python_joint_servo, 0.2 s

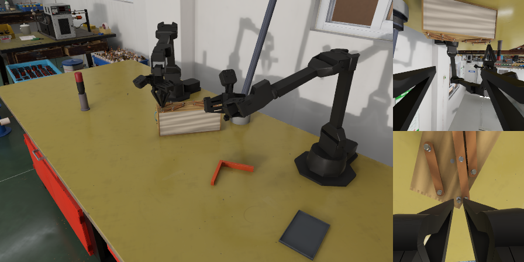R joints 46 20 76 0 83 48, 378 -134 155, 1 2 -100, 3 100 2, 13. L joints 28 5 110 79 74 -113, 315 114 237, -29 -91 -28, 95 -31 2, 66. Camera 1002 781 664, -58 -64 -50, -74 67 1
right.servo_j([0.811, 0.351, 1.321, 0.006, 1.445, 0.837])
right.gripper.move(0.013)
left.servo_j([0.495, 0.087, 1.920, 1.382, 1.287, -1.971])
left.gripper.move(0.066)

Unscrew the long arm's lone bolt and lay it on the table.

right.servo_j([0.808, 0.350, 1.325, 0.011, 1.439, 1.205])
